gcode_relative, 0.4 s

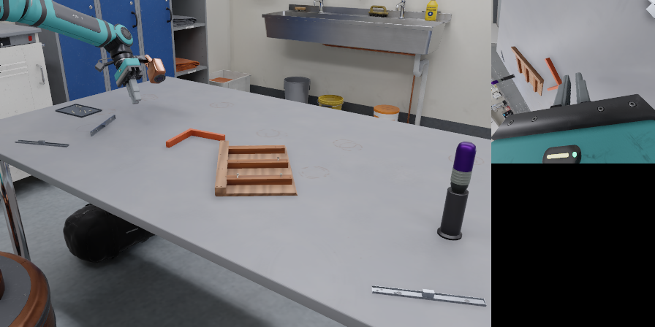R 691 177 103, -2 -64 -77, -17 76 -63, 11. Base. Camera 207 -1269 526, 49 77 -41, 85 -53 -1

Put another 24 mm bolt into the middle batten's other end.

G91 G1 X-35.0 Y76.6 Z-10.0 A-0.9 B-18.1 C-16.7 S11.1
